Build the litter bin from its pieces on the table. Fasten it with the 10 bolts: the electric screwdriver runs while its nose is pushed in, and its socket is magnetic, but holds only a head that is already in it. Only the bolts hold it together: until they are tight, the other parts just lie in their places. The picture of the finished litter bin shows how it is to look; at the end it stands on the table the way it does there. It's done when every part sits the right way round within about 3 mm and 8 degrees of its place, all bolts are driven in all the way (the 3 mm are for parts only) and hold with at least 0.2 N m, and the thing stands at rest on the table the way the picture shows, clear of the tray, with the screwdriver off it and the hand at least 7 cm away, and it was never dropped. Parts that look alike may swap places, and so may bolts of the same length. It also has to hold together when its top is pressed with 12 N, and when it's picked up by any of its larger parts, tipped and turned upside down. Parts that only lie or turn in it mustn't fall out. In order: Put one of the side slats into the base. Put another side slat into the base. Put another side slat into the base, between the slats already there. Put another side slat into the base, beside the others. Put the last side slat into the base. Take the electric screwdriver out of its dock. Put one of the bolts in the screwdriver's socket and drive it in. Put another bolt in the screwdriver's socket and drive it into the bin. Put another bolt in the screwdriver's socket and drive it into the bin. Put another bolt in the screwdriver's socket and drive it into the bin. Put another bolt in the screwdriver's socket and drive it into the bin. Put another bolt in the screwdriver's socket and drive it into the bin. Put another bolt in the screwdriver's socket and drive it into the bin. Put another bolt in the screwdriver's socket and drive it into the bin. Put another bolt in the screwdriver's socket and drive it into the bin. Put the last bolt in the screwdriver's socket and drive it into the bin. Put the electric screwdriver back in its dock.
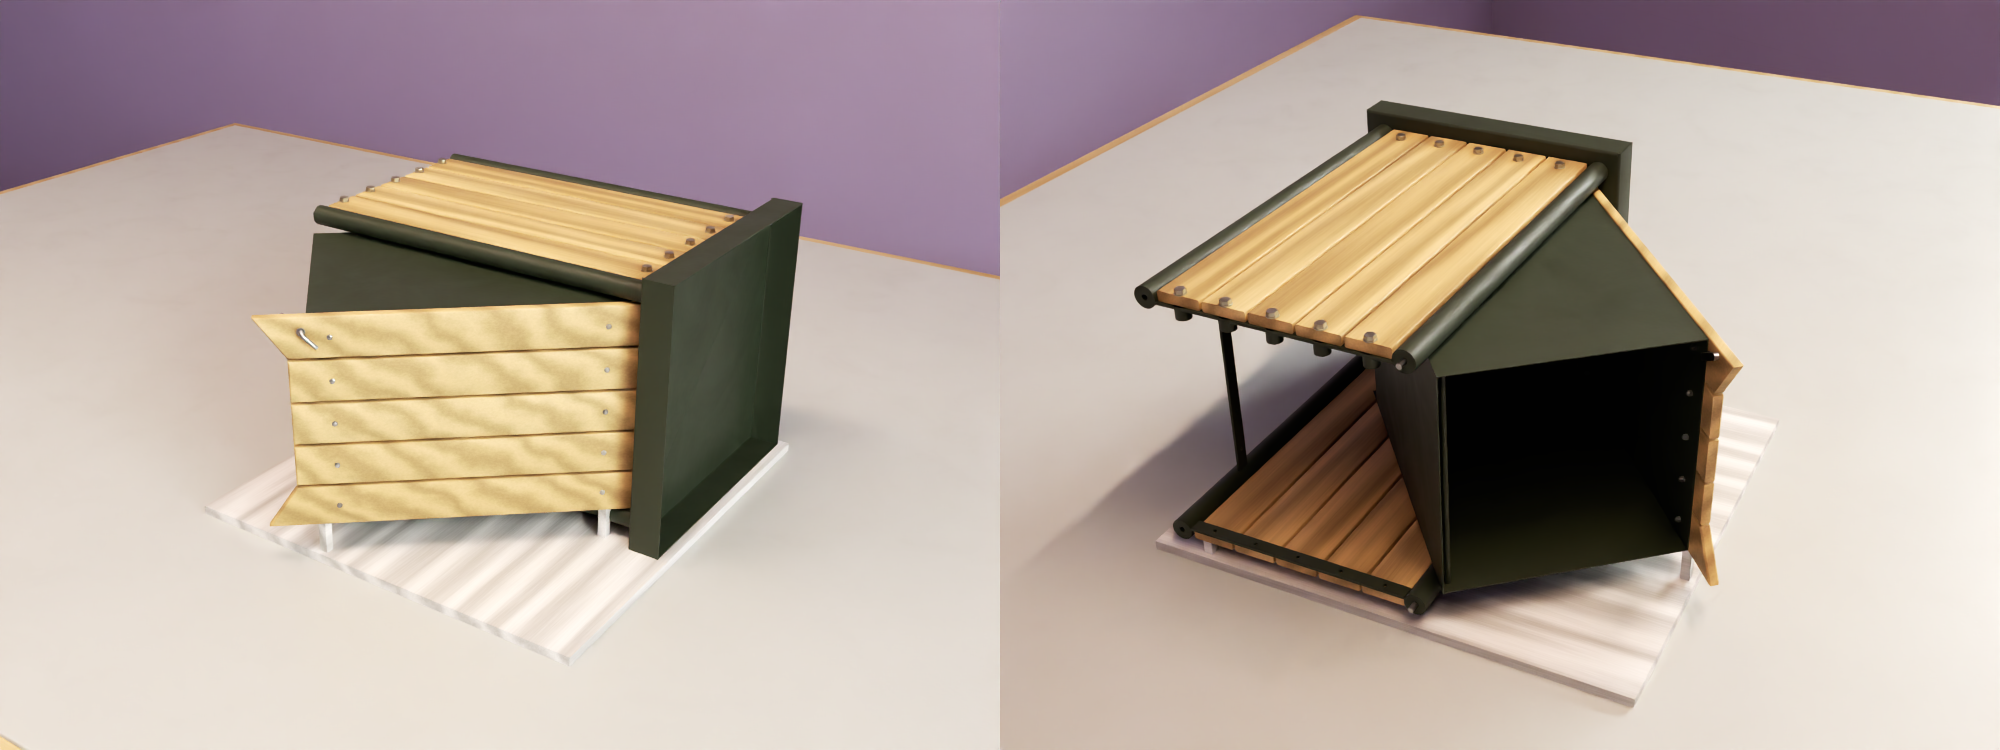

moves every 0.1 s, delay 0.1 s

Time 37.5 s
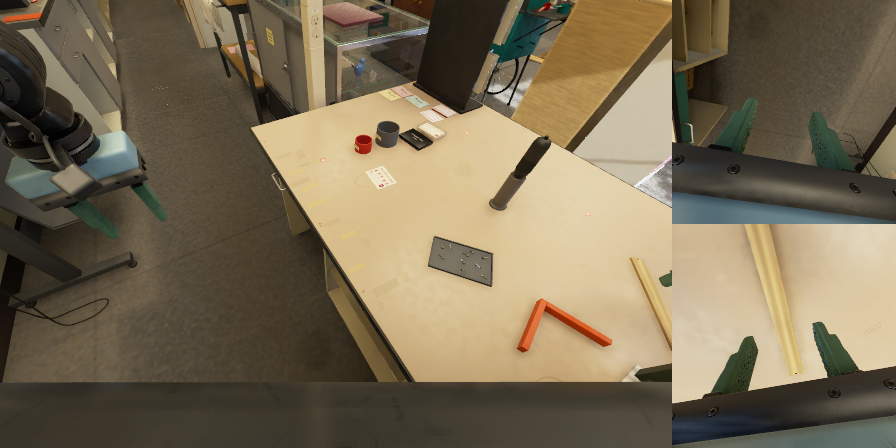C552 R679624307500600499404500529060e643548243 L425576310500600500413500450056e366535261 E500552

R500500500500500500500
hold
hold
hold
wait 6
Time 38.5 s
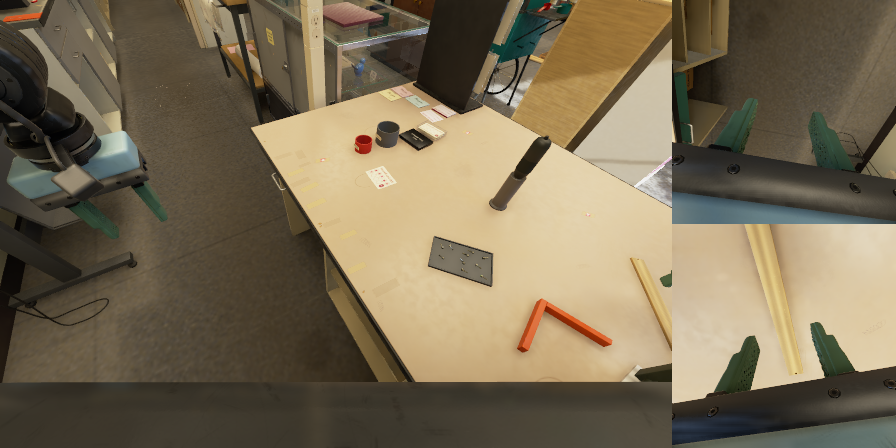C552 R679624307500600499404500529056e643548243 L425576310500600500413500450056e366535262 E500552

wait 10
R500502499500500500496
R500507497
R501514495500500500488
R501521492
R501524491501499500496
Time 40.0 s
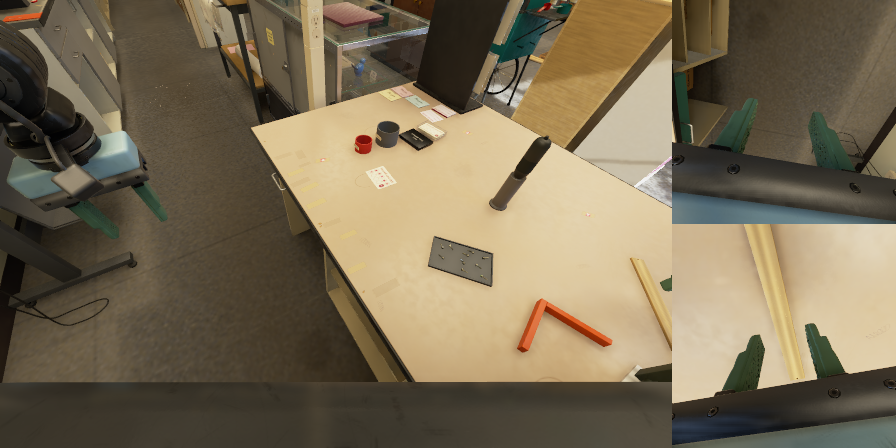C552 R679629306500600499404501529042e643549243 L425576310500600500413500450056e366535262 E500552

R500520493
R500514496
R499511499
R500509500
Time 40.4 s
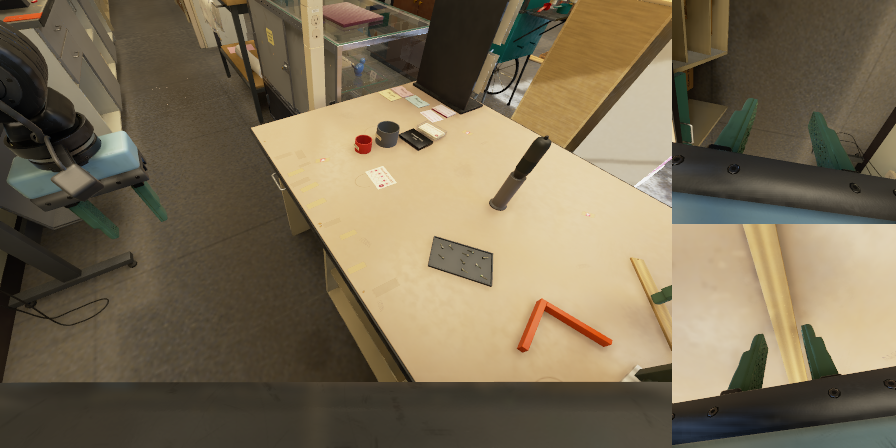C552 R679637303500600500404500528038e643551243 L425576310500600500413500450056e366535262 E500552

R501508500
R501507500
hold
hold
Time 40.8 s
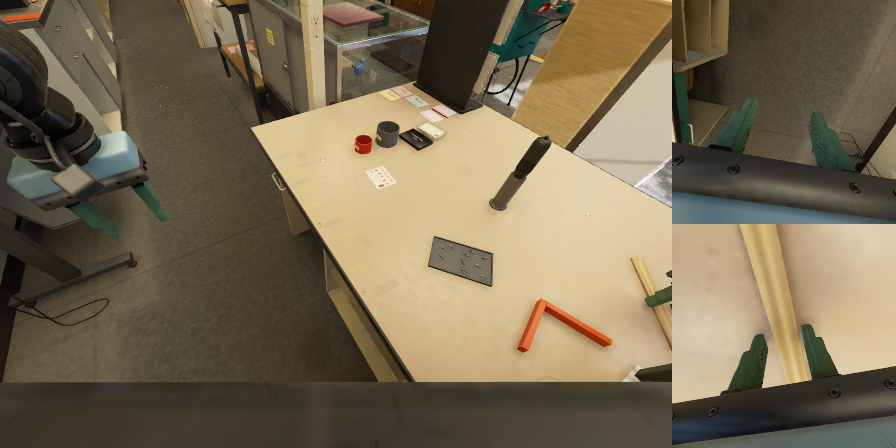C552 R679640303500600500404500528038e642552244 L425576310500600500413500450056e366535262 E500552

R500500500500500500481
hold
hold
hold
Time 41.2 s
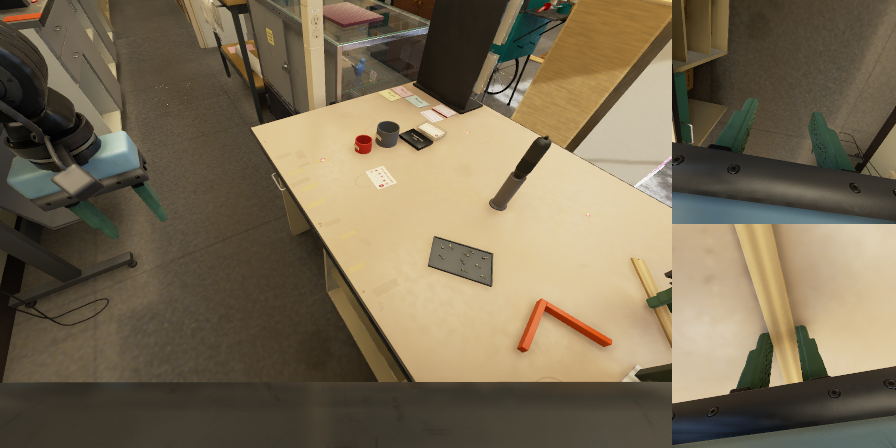C552 R679640303500600500404500528025e642553244 L425576310500600500413500450056e366535262 E500552

R500499500500500500490
R500499500500500500490
R500500500500500500490
hold
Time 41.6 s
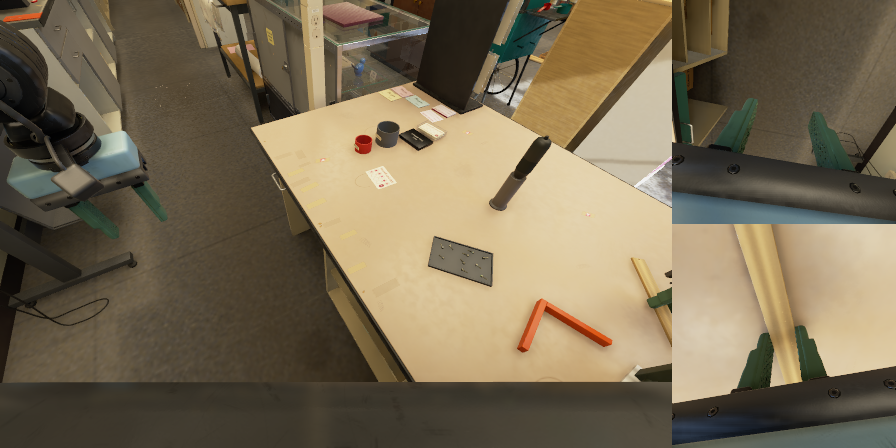C552 R679640303500600500404500528025e642552244 L425576310500600500413500450056e366535262 E500552

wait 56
R500497500
R500491500
R498482500
R494473501
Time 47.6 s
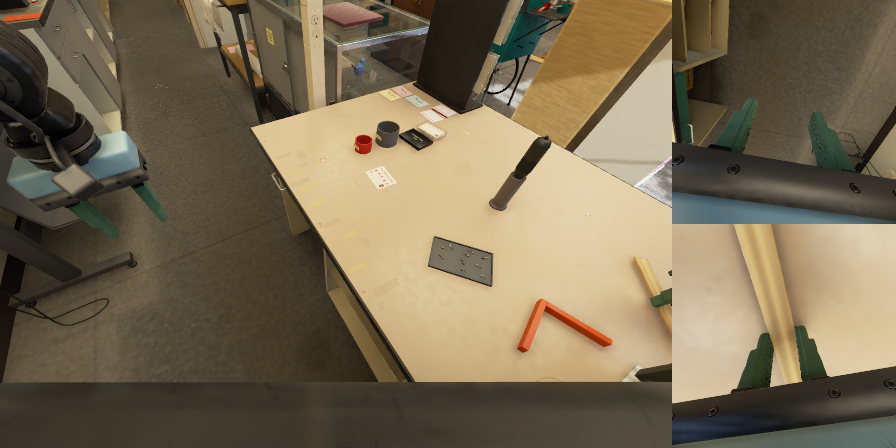C552 R679636303500600500404500528025e643551242 L425576310500600500413500450056e366535262 E500552

R487471502500495500500
R474476503499485500500
R462481505499478500500
R456483507500476501500
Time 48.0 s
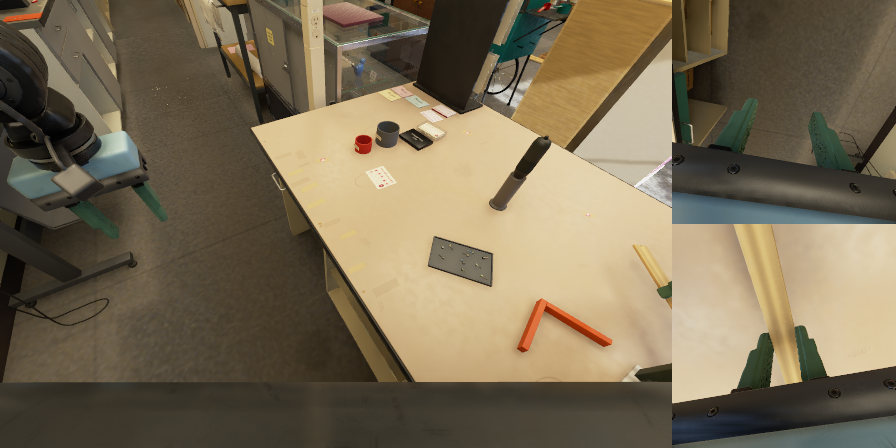C552 R671626304501600500401501513025e645547237 L425576310500600500413500450056e366535262 E500552

R454484509500476501500
R453484510500476500500
R453483511500476500500
R453484510499477501500
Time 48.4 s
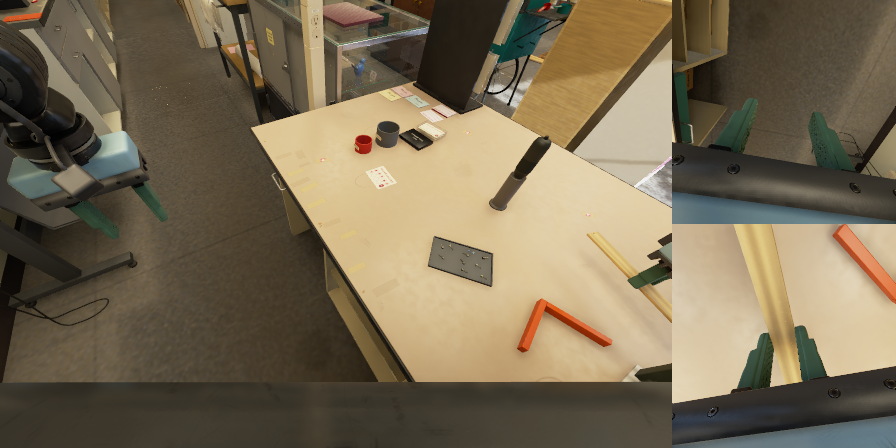C552 R648618309501600500404501472025e646544234 L425576310500600500413500450056e366535262 E500552

R453485510499477501500
R454486510500476500500
R454486510500476500500e497498515
R454486510500477501500
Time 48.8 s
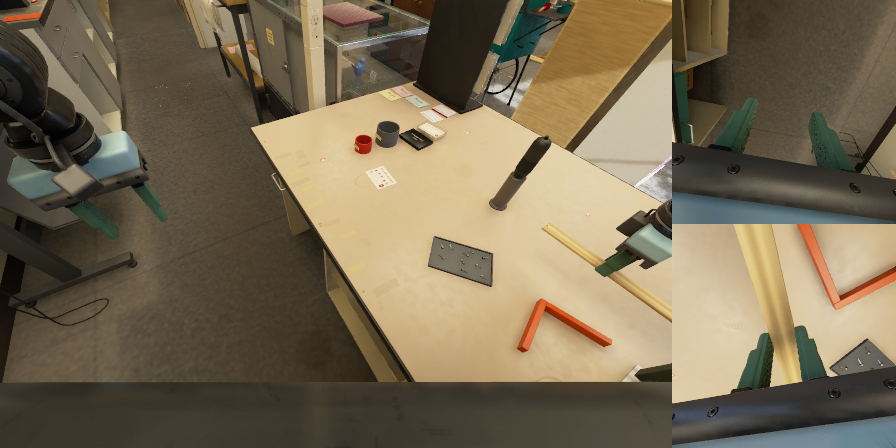C552 R628612313501600500420501440025e645545239 L425576310500600500413500450056e366535262 E500552

R454486510500477501500
R453487508499476500500
R452486509500476500500
R453485510500476500500e490498528
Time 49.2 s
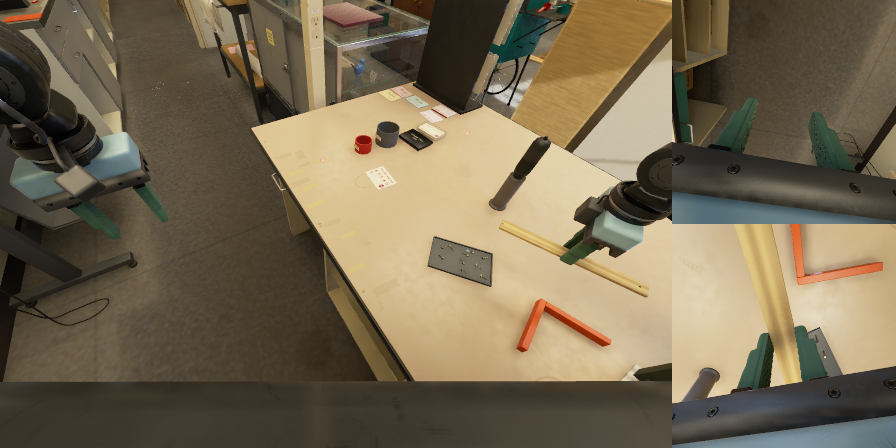C552 R610607316501600500443500418025e643545246 L425577310500600500413500450056e366535262 E500552

R454484510500477500500
R453483509500477501500
R453484507500476501500
R456484507500476500500
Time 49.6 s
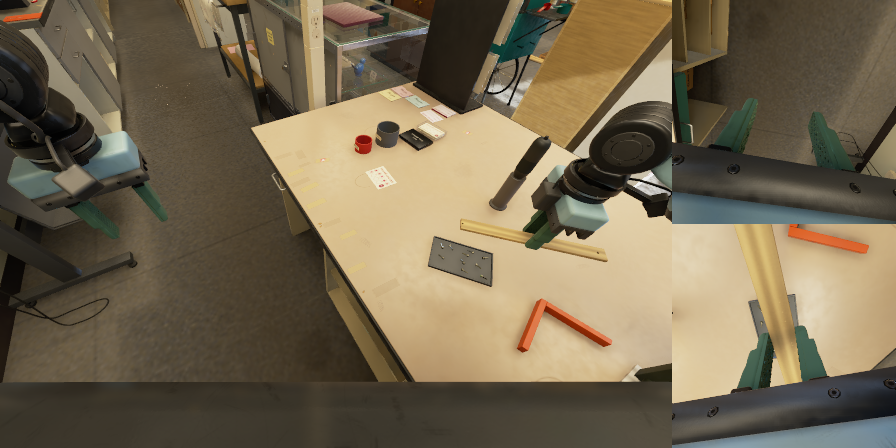C552 R587598321500600500480500402025e636544262 L425576310500600500413500450056e366535262 E500552

R456484508500477500500e480494531
R454486509500477500500
R453487510500477500500
R453487510500476500500
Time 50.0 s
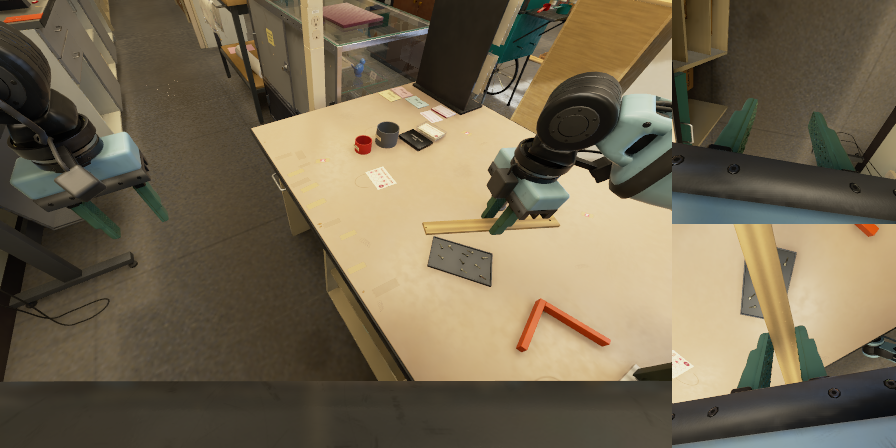C552 R569593324501600500512500401025e629543272 L425577310500600500413500450056e366535262 E500552

R454485511500476501500e470492531
R454486510500477501500
R455486509500477500500 L500500499
R456485508501476500500
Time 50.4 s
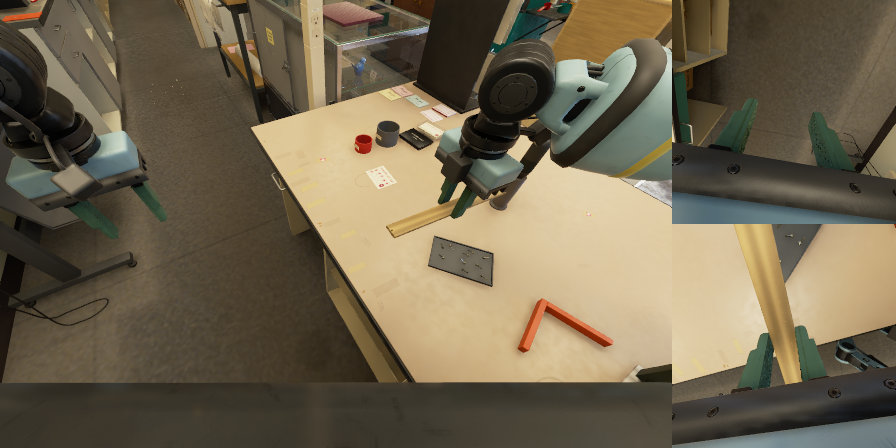C552 R546585329500600500550500413025e611539289 L425576310500600500413500450056e366534262 E500552

R457487507500477500500
R457486507500478500500
R463487506500482500500e468490515
R475492505501488501500
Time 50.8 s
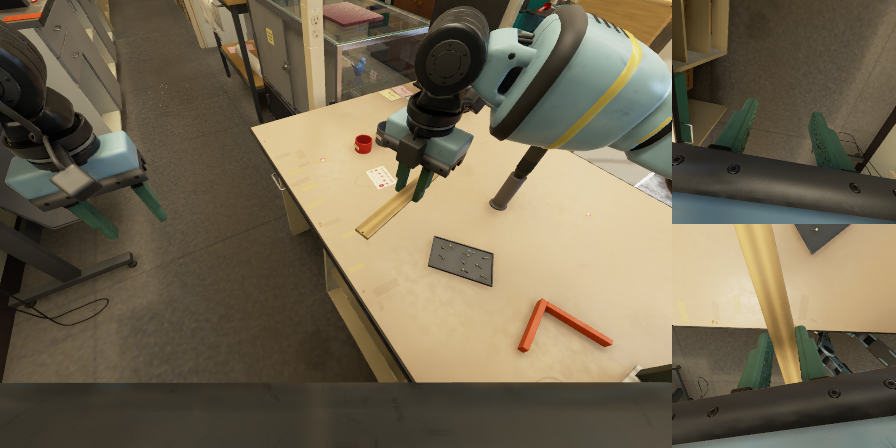C552 R530580331500600500574500432025e599537296 L425576309500600500413500450056e366535262 E500552

R486497504501493501500
R495499502500497500500
hold
hold
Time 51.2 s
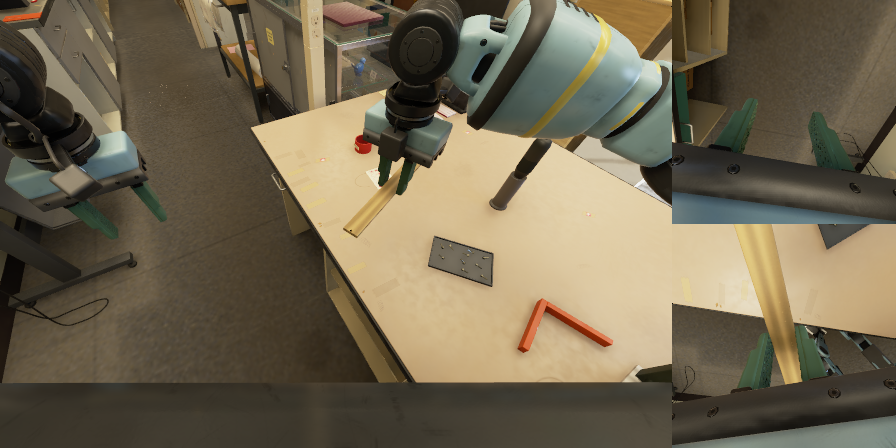C552 R524578333500600500579500439025e592535298 L425576309500600500413500450056e366535262 E500552

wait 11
B498499499
B492494494
B482487487
B471481480
